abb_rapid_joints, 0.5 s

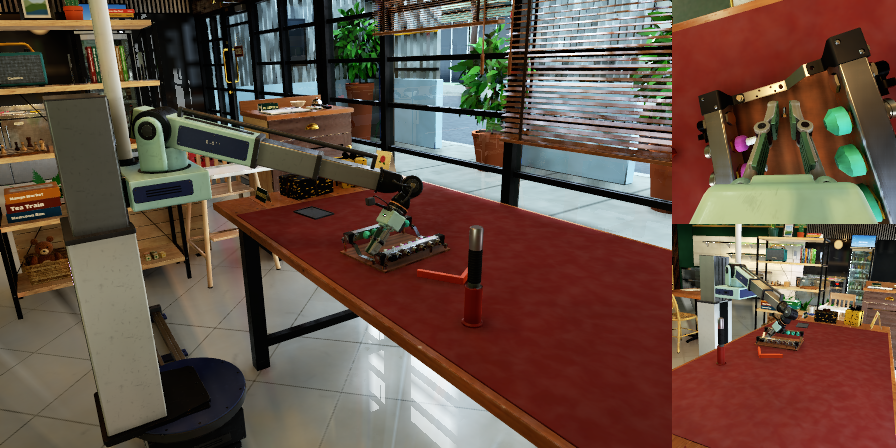R joints 33 74 167 167 -22 -109 -24, 545 -414 27, -65 -1 -76, 12 99 -11, 13. Torso joints 685. Base. Camera -264 -1641 593, 46 83 -31, 87 -50 -4
MoveAbsJ [32.8,74.3,167.3,167.3,-21.6,-108.7,-24.3], vmax, fine, tool0;
g_MoveTo 13.4;
Set_torso [685.0];
Set_base [0.0,0.0,0.0];

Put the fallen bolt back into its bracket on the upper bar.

MoveAbsJ [32.8,74.3,167.5,167.5,-21.5,-108.7,-24.3], vmax, fine, tool0;
g_MoveTo 0.3;
Set_base [0.0,0.2,0.0];
